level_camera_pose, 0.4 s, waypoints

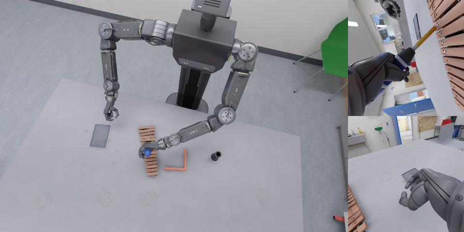R -307 1039 423, 49 68 -55, -80 10 -59, 3, tips 15 28 91, 15 51 92, 5 37 62, -8 34 56, -18 33 50. L -119 1011 195, -51 45 -74, 86 18 -48, 0, tips 14 -48 101, 18 -59 104, 4 -34 103, -10 -49 102, -23 -48 91. Base. Camera 1137, 5 92 40, 100 -5 0
R423760356549568445420510441003t500500500i500500500m500500500r500500500l500500500 L470753299449545426586518452000t500500500i500500500m500500500r500500500l500500500 B500500500

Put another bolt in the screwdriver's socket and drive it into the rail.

L470752299449545426586518452000t500488494i500503500m501503498l500501500
